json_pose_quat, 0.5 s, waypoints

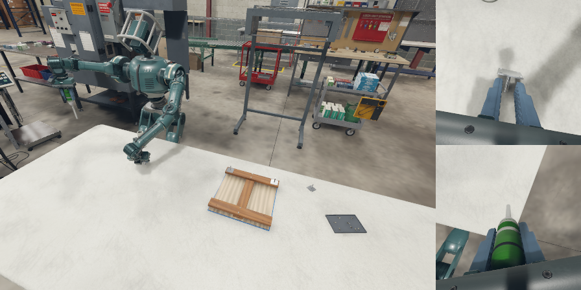R 400 -339 1058, 0 0 -100, 50 -87 0, 31. L 478 214 794, -57 -20 -79, -33 94 0, 19. Base. Camera 1265 926 1595, -78 -26 -56, -34 94 4
{"right": {"position": [0.400, -0.339, 1.058], "rotation": [0.001, -0.966, -0.259, 0.002], "gripper": 0.031}, "left": {"position": [0.478, 0.214, 0.794], "rotation": [0.317, 0.159, -0.934, 0.052], "gripper": 0.019}, "base": [0.000, 0.000, 0.000]}

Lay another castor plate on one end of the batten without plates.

{"right": {"position": [0.400, -0.339, 1.059], "gripper": 0.000}, "left": {"position": [0.467, 0.210, 0.778], "rotation": [0.316, 0.159, -0.934, 0.053]}}
